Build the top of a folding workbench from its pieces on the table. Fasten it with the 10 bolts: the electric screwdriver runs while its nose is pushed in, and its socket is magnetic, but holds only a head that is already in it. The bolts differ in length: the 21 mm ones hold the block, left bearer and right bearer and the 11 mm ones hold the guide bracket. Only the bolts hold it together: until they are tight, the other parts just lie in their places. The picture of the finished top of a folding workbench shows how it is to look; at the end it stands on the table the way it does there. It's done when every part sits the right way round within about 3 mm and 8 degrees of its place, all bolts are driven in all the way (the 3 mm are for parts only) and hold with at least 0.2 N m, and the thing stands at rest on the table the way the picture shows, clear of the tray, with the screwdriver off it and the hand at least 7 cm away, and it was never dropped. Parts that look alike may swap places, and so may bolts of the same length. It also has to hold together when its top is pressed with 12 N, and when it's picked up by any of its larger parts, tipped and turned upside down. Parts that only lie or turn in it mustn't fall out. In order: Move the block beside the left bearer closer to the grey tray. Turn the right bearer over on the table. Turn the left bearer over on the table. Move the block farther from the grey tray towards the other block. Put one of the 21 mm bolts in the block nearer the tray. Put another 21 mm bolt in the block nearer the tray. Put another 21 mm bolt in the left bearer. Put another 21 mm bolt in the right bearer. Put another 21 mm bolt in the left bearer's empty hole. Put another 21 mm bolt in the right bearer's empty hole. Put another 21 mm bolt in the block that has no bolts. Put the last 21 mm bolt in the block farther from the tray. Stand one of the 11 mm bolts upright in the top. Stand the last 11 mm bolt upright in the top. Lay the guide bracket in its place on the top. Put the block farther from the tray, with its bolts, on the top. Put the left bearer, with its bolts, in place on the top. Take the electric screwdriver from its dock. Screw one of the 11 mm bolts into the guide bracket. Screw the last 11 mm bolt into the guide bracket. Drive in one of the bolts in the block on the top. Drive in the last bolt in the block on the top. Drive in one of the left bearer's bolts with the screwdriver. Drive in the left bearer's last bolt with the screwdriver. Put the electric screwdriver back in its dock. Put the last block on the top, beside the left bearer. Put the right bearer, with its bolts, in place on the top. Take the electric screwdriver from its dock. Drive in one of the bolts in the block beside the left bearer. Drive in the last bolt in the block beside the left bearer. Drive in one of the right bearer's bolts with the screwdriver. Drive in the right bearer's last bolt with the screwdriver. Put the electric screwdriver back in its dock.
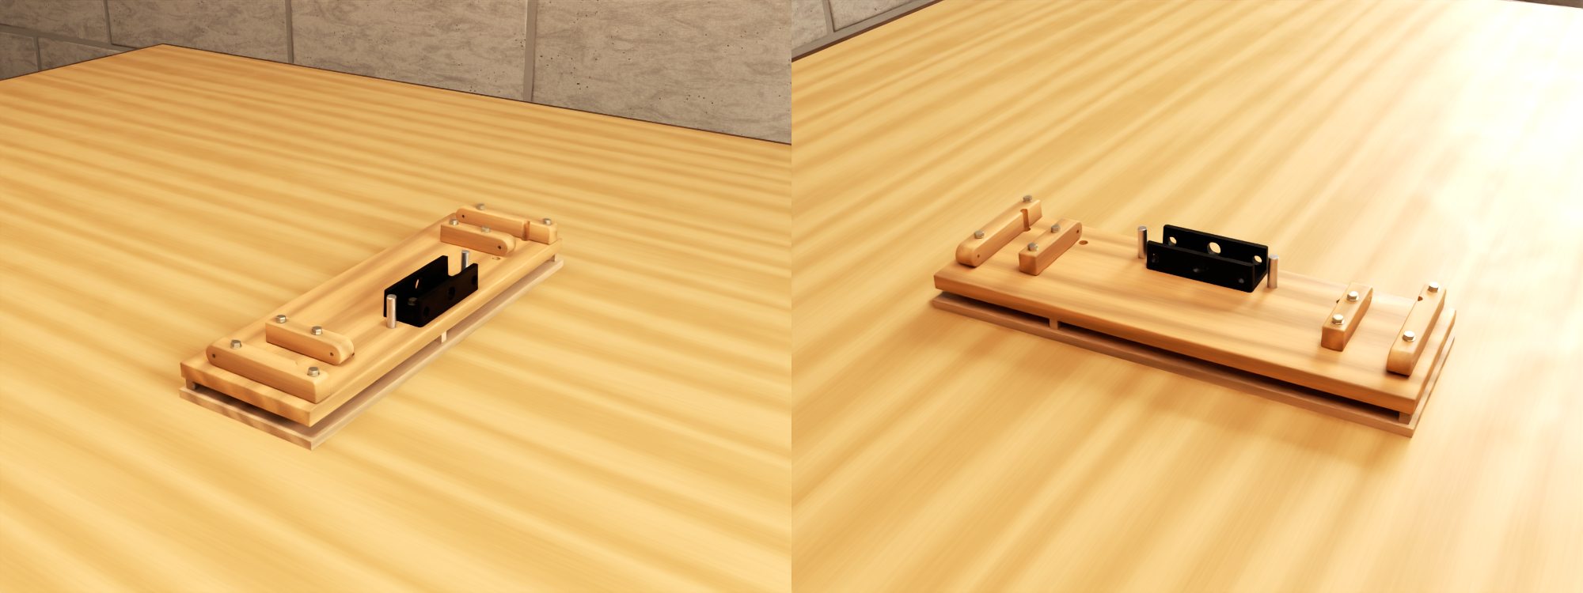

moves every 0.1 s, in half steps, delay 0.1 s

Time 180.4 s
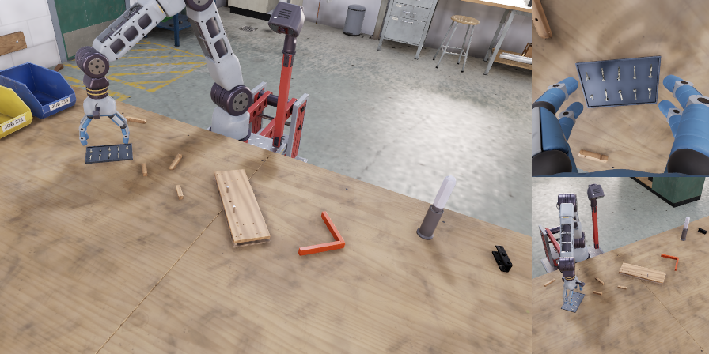C536 R382677526500600498403500477104t518440647i518560647m482560647r482440647e447570579

R498506504496504498500t500505500i500489500m500488500r500511500
R498508504495504497500t500506499i500489498m500489497r500511496
R497510505493506498500t500507500i500489494m500488493r500512493
R497512505493508498500t500508500i500489490m500489489r500511489
R497510505493508498500t500509497i500490486m500489486r500510487
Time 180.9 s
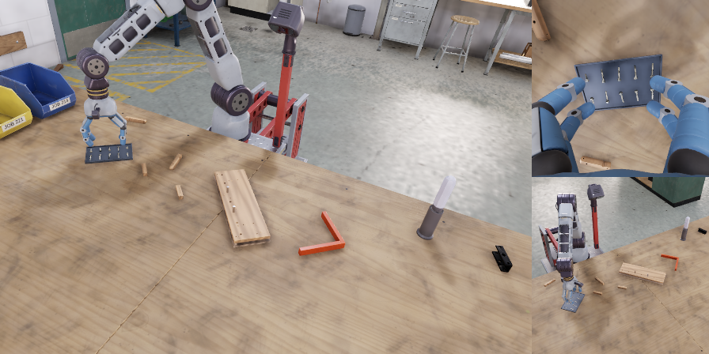C536 R382679527502600494402501481078t518449647i518543645m482542644r482458644e446570581

R498512504493508498500t500509494i500490489m500490490r500510490
R499512506493508498500t500509491i500490494m500490495r500510495
R499512506495506497500t500509488i500490498m500490499r500510499
R499510506495506497500t500510490i500490500m500489500r500511500
R498510504495506497500t500509493i500489499m500489500r500511500
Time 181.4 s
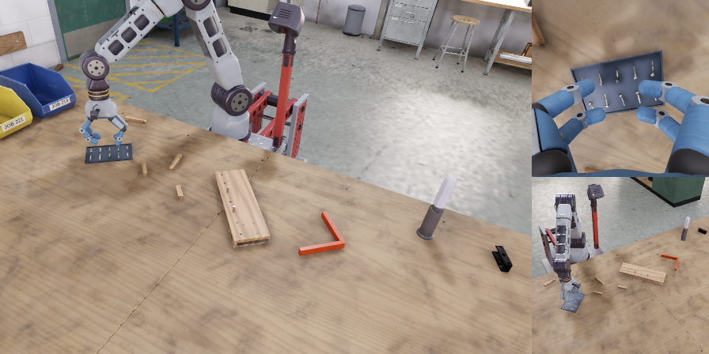C536 R381682528504599488401502488047t518464638i518527631m482526631r482474631e445570582

R497510505495504497500t500507497i500489499
R495512504494504499500t500506499i500494499m500494499r500506499
R497510502494506499500t500505500i500495500m500496500r500504500
R500510503496506498500t500507500m500497500r500503500
R500508503496504498500t500508500
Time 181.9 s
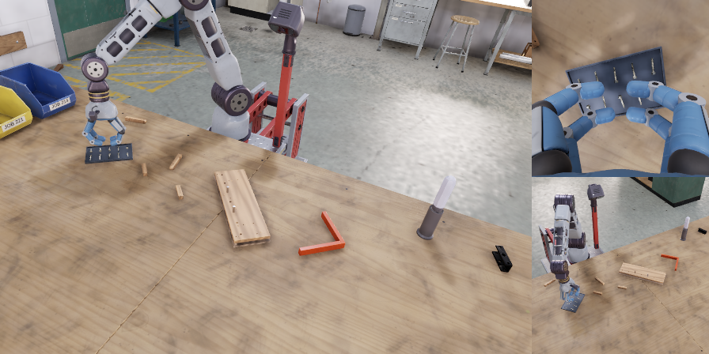C536 R381685529505598482400504493023t518476631i518515630m482514631r482486631e444570582

R500506500
R500506500t500506500
R500506500499500498500t500502500
R501504502t500502499i500496498m500496498r500504498
R501502502500502500500t500503498i500493497m500493497r500507497
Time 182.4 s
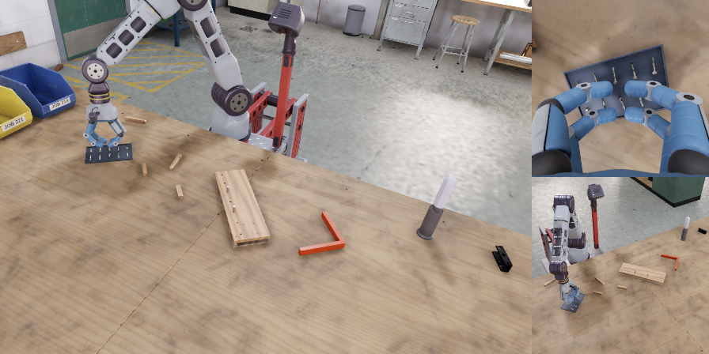C536 R381687529506598480400505495012t518485631i518513631m482513631r482487631e443571583

R500504503500502500500t500504498i500493497m500493497r500507497
Rt500502501i500503501m500503501r500497501
hold
hold
hold
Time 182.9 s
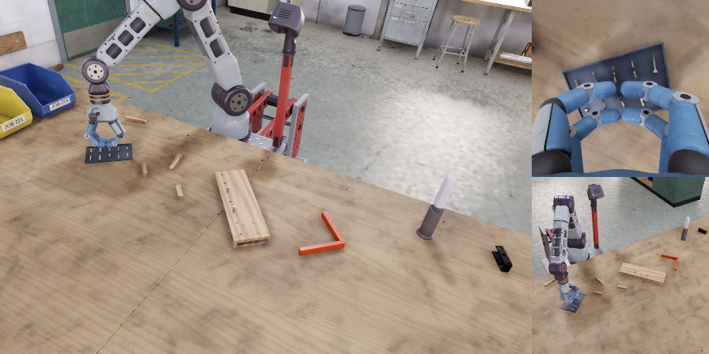C536 R381687530506598480400505495007t518488630i518510629m482510630r482490630e443571583

hold
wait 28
R500504497
R499510496500502500500
R499516496
R500518497
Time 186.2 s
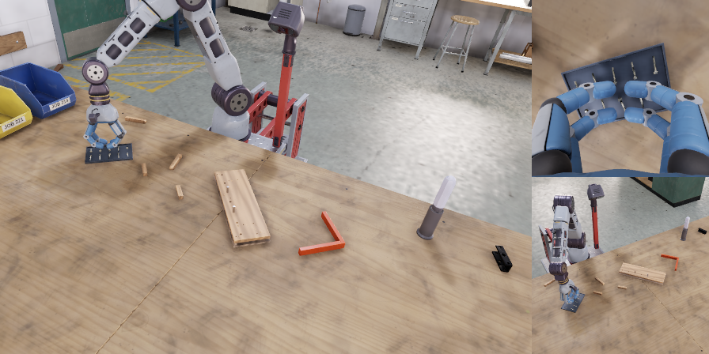C536 R381688529506598480400505496009t518488631i518513630m482512630r482488630e442571582

R500516497
R502510499
R500504500
hold
hold
